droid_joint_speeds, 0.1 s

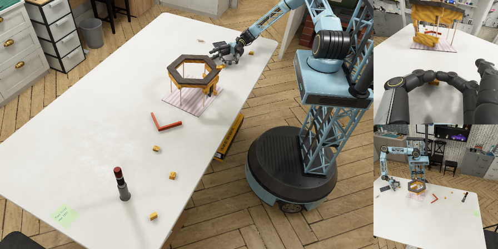R joints 90 80 42 99 23 58 -54, 547 -302 38, 52 82 -23, 85 -52 8, 0, tips 0 -13 158, 30 100 173, 0 9 160, -30 100 173. Torso joints 505. Base. Camera 581 1306 1154, 9 -67 -73, -99 -13 0

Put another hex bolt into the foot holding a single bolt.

[-0.01, 0.00, 0.00, 0.00, 0.00, -0.01, 0.00, 1.00, 0.000, 0.000, 0.000, 0.000, 0.000, 0.000, 0.000, 0.000, 0.000, 0.000, 0.000, 0.000, 0.000, 0.000, 0.000, 0.00]
